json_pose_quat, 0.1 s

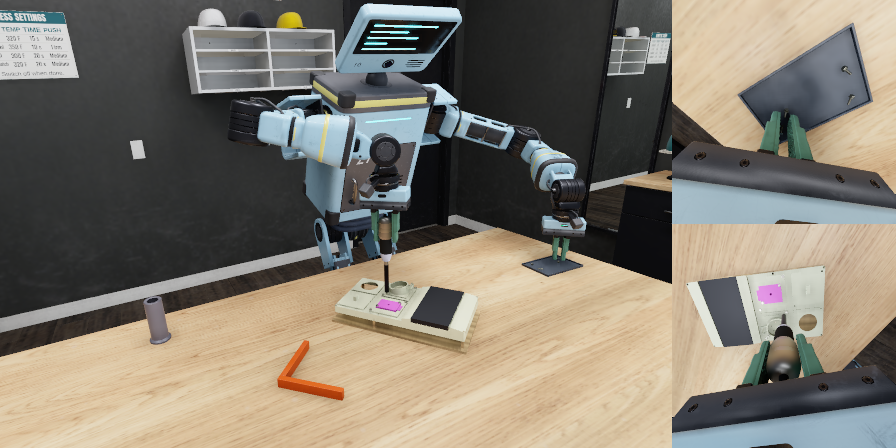R 450 -223 963, 0 1 -100, -75 -66 -1, 34. L 495 391 783, 0 0 -100, -74 -67 0, 12. Base. Camera 1203 -731 1294, -85 42 -31, 46 89 -5
{"right": {"position": [0.450, -0.223, 0.963], "rotation": [0.005, -0.911, 0.411, 0.000], "gripper": 0.034}, "left": {"position": [0.495, 0.391, 0.783], "rotation": [0.000, 0.915, -0.404, 0.000], "gripper": 0.012}, "base": [0.000, 0.000, 0.000]}

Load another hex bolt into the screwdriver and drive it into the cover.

{"right": {"position": [0.450, -0.223, 0.958], "rotation": [0.005, -0.912, 0.411, 0.001], "gripper": 0.000}, "left": {"position": [0.495, 0.391, 0.780]}}
